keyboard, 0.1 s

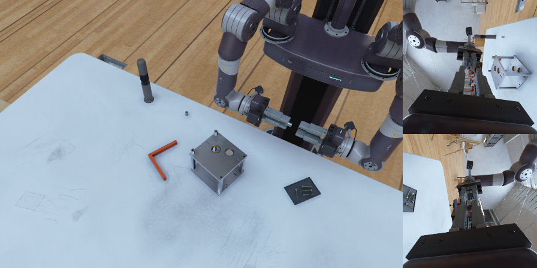R 270 820 631, 86 1 -51, 9 -99 14, 14. L 320 821 602, -87 0 49, -9 98 -15, 25. Base. Camera 1863, 0 81 58, 100 0 0

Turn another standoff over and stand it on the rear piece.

R> x6 L> a2 w1
